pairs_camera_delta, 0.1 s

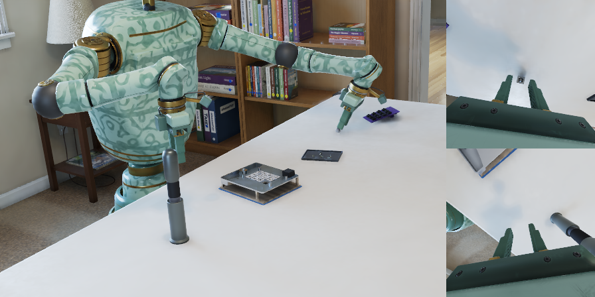R -114 18 1616, 8 94 34, 39 29 -88, 33. L 406 -85 2165, -29 82 50, -47 33 -82, 34. Base. Camera 1476, -8 -94 -34

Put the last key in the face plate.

R: position x=+0 y=+0 z=+0 | L: position x=-1 y=+3 z=+1 rotation rx=+0.1 ry=+0.9 rz=+0.4
